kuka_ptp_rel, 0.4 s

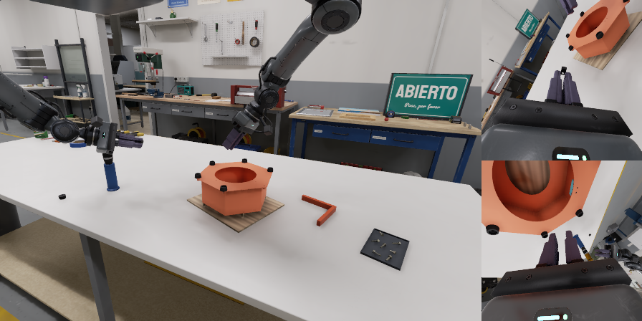R joints 65 27 -105 83 -50 16 49, 372 -40 982, -36 47 -81, -93 -17 31, 18. L joints -58 -1 16 105 -41 25 106, 174 205 986, 86 -42 -27, -44 -37 -82, 8. Torso joints 663. Base. Camera -272 -577 1221, 75 57 -33, 61 -80 2

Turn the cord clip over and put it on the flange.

R: PTP_REL {A1 0.29, A2 -0.19, A3 -3.78, A4 2.87, A5 8.72, A6 9.10, A7 -25.25}
L: PTP_REL {A1 5.65, A2 1.82, A3 -6.65, A4 -3.49, A5 0.12, A6 14.36, A7 -16.95}
L: GRIP(0.0)
